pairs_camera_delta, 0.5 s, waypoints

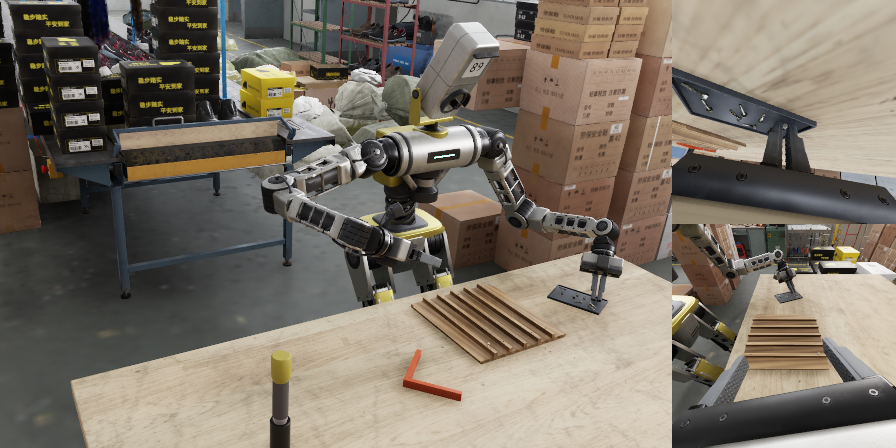R 199 79 1503, 75 28 59, 57 16 -80, 100. L 753 210 1831, -26 92 -29, 94 17 -30, 6. Base. Camera 897, 5 -92 -39

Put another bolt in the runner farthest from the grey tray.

R: position x=+0 y=+0 z=+0 | L: position x=-1 y=-8 z=-4 rotation rx=-0.2 ry=+0.6 rz=-0.4 grip=-6
